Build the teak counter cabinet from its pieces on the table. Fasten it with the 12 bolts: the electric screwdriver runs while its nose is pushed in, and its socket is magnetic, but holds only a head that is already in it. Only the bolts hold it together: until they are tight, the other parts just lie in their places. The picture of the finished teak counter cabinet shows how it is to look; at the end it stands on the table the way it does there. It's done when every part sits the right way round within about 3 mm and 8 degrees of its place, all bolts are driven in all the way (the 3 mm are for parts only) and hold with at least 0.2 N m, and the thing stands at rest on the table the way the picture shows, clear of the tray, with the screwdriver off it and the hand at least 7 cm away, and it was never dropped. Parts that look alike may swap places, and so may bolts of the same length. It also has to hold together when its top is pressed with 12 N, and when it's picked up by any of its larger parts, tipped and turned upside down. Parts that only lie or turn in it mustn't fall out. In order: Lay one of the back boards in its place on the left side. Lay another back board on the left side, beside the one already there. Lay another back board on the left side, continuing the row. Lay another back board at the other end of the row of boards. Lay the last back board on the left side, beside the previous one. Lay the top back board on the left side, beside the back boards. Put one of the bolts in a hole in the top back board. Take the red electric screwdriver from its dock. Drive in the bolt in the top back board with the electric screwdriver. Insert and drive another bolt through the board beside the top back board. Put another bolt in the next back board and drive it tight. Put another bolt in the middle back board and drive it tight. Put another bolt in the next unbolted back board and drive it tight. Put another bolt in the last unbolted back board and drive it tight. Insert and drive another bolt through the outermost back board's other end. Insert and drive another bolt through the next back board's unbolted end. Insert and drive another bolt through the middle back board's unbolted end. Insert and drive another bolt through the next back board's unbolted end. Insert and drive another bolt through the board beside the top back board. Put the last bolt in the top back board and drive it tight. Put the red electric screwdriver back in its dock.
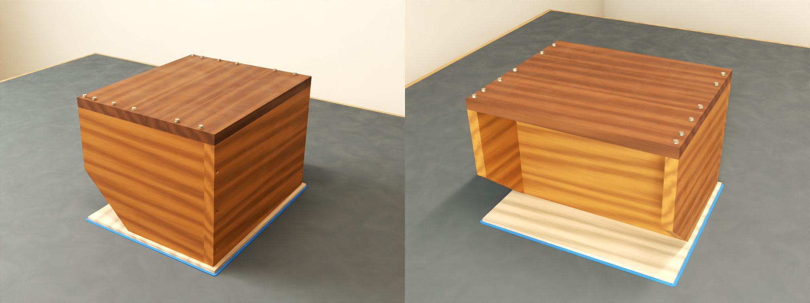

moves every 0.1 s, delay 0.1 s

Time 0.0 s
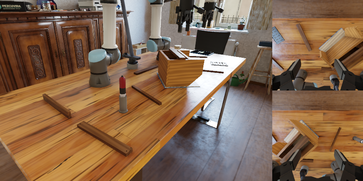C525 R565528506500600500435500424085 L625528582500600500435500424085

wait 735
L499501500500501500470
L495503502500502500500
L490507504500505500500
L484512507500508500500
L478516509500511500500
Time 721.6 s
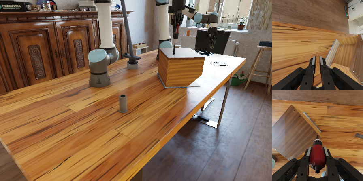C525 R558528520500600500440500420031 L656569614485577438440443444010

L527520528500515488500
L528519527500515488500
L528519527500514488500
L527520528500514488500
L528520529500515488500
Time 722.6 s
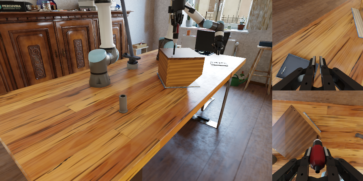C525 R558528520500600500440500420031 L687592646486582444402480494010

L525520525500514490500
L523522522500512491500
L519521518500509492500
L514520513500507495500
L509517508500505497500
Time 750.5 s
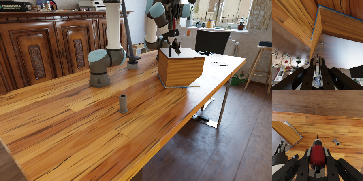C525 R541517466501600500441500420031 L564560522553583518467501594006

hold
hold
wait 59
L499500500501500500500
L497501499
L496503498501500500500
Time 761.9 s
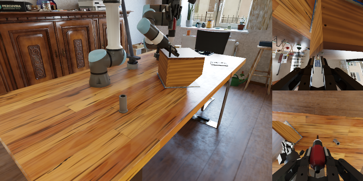C525 R541517466501600500441500419031 L562563521574561526467500594016

hold
hold
hold
hold
hold
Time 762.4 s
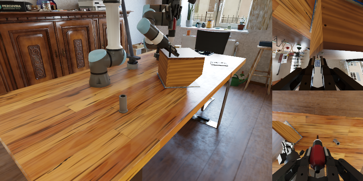C525 R541517466500600500441500419031 L562563521574561526467500594013

hold
hold
hold
hold
hold
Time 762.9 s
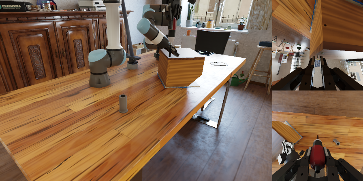C525 R541517466500600500441500419031 L562563521574561526467500594013

hold
hold
hold
hold
hold
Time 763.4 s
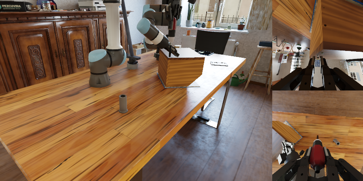C525 R541517466501600500441500419031 L562563521574561526467500594013

hold
hold
hold
hold
hold
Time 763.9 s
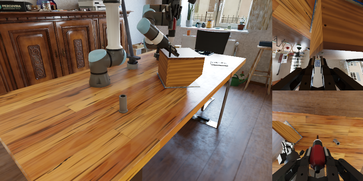C525 R541517466500600500441500419031 L562563521574561526467500594013

hold
hold
hold
hold
hold
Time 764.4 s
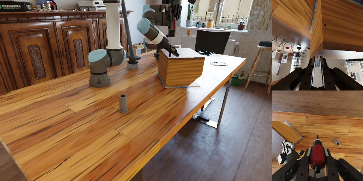C525 R541517466501600500441500419031 L562563521574561526467500594013

hold
hold
hold
hold
hold
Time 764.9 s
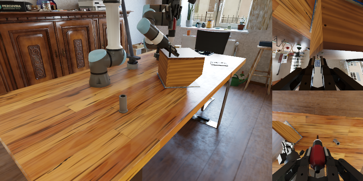C525 R541517466500600500441500419031 L562563521574561526467500594013

hold
hold
hold
hold
hold
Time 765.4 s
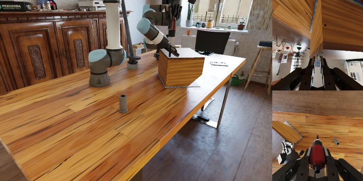C525 R541517466501600500441500419031 L562563521574561526467500594013

hold
hold
hold
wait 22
R500499501
R502500506 L499497500
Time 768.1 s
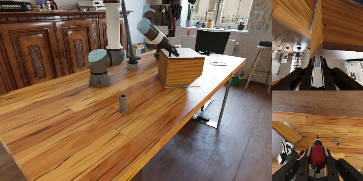C525 R541517466501600500441500419031 L562563521574561526467500594013

R505500512 L499494501499500500500
R510501521 L501492503498500500500
R513501529 L506491508497500501497
R517500538 L512491515495499502500
R519499542 L519491521493498503500
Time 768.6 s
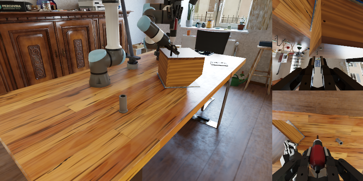C525 R544518473500600500441500419031 L562561522574562525467501594013

R521500545 L526495528491498505500
R522501545 L531498533490498505500
R523502545 L534500535489498505500
R523502546 L536500537489498506500
R521503545 L536499539489498507500
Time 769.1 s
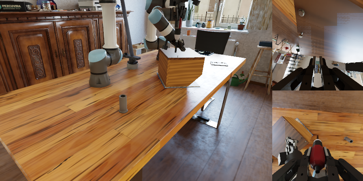C525 R554519496500600499441500420030 L575558536569570518463513592010

R518505540 L533499538489497506500
R515510533 L534499537489497506500
R512512524 L535500537490497507500
R507513514 L533501536490496507500
R504512508 L534500538490496506500
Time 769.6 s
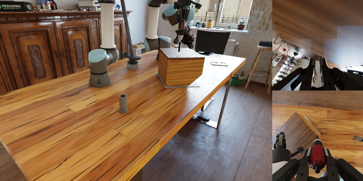C525 R565523518500600500441500419031 L596558558558581505455527585010

R502509503 L534500538490496506500
R501506501 L535500538490496507500
R500503500 L534500538491496507500
L533500537491496507500
L533501537491496507500
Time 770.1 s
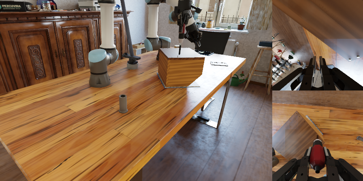C525 R566528520501600500441500420031 L615559578548588493445536576010

L534501538492495508500
L534502538492495508500
L533505536492496508500
L531510535493496508500
L531515535493495508500
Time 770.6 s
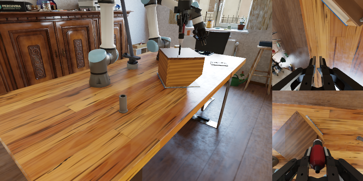C525 R566528520501600500441500419031 L633560598535592482434538565010

L530519533493495509500
L529521532493495509500
L529523534493495509500
L529524535494495509500
L530523535494495509500
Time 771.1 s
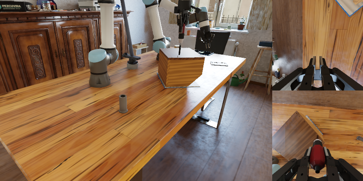C525 R566528520501600500441500419031 L649570616521593471423534554010

L530522533494495509500
L530524534494495510500
L530525534494496510500
L531524534495496510500
L530523532495495510500
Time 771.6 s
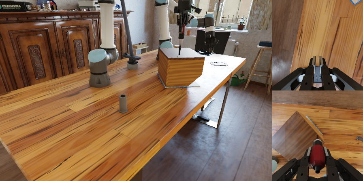C525 R566528520501600500441500419030 L666583635507592461413525543010

L530523533495495510500
L529523532496496510500
L528524533496496511500
L527524532496496510500
L523523527497497508500
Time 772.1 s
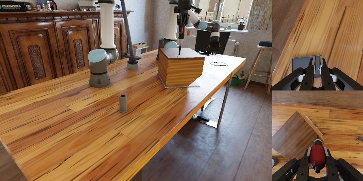C525 R566528520501600500441500419030 L682596653492588453407510534010

L520524523497497507500
L515521517498498505500
L509517510499499503500
L504512505500499501500
L501508502
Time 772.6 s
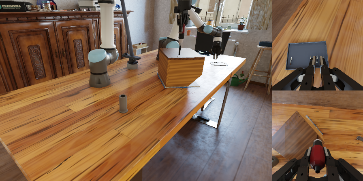C525 R566528520501600500441500419030 L691607663484584448405501530010

L500503501
L500501500
hold
hold
hold
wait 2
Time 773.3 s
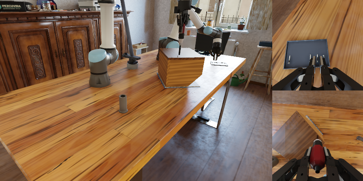C525 R566528520500600500441500419030 L691610664484584448404501530010

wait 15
L500502500
L501504500
L500506500
L500506500
L500505500
L500504500
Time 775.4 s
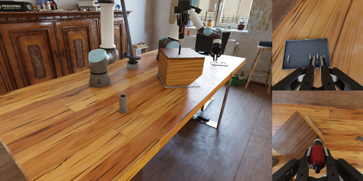C525 R566528520500600500441500419030 L692612664484584448404500530010

L500504500
L500504500
L500503500
L500503500
L500503500
